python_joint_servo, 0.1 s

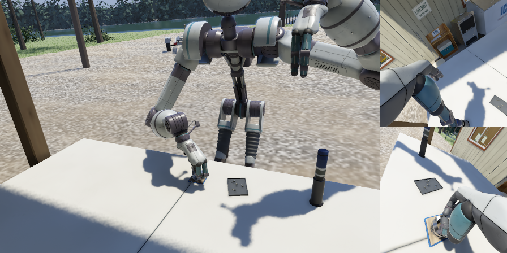R joints 47 26 -40 113 43 -77 -2, 585 10 26, -9 1 -100, 60 80 -5, 0, tips 25 46 133, 27 72 135, 9 56 78. L joints 81 64 -17 123 72 -107 39, 591 377 508, 0 0 -100, -100 0 0, 119, tips 21 14 152, 30 -130 154, 6 -130 154. Torso joints 470. Base. Camera 1448 436 675, -81 -43 -39, -43 90 -8
right.servo_j([0.816, 0.455, -0.698, 1.976, 0.744, -1.343, -0.038])
right.gripper.move(0.000)
right.move_thumb(0.025, 0.046, 0.133)
right.move_index(0.027, 0.072, 0.135)
right.move_middle(0.009, 0.056, 0.078)
left.servo_j([1.409, 1.124, -0.293, 2.151, 1.256, -1.862, 0.675])
left.gripper.move(0.119)
left.move_thumb(0.021, 0.014, 0.152)
left.move_index(0.030, -0.130, 0.154)
left.move_middle(0.006, -0.130, 0.154)
torso.move(0.470)
base.move(0.000, 0.000, 0.000)

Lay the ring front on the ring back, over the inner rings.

right.servo_j([0.807, 0.459, -0.693, 1.976, 0.748, -1.327, -0.046])
right.move_thumb(0.026, 0.051, 0.131)
right.move_index(0.028, 0.069, 0.133)
